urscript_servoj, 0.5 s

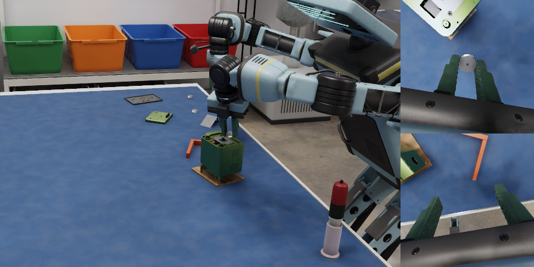R joints 131 58 -85 109 -79 102 -128, 474 -301 240, 0 0 -100, 1 -100 0, 76. L joints 131 14 -97 72 -62 86 102, 545 21 205, -20 -19 -96, -71 70 1, 24. Torso joints 370. Base. Camera 1134 1436 807, -31 -88 -37, -95 31 5
servoj([2.2779, 1.0172, -1.4750, 1.9077, -1.3867, 1.7760, -2.2387]) # right
rq_move(78) # right
servoj([2.2922, 0.2454, -1.7016, 1.2558, -1.0831, 1.5047, 1.7781]) # left
rq_move(200) # left
set_torso([0.370])
set_base([0.000, 0.000, 0.0000])

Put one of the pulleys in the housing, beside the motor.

servoj([2.2790, 1.0139, -1.4749, 1.9086, -1.3861, 1.7769, -2.2345]) # right
servoj([2.2915, 0.2504, -1.7016, 1.2603, -1.0835, 1.5034, 1.7773]) # left
rq_move(255) # left
set_base([0.000, -0.058, 0.0001])
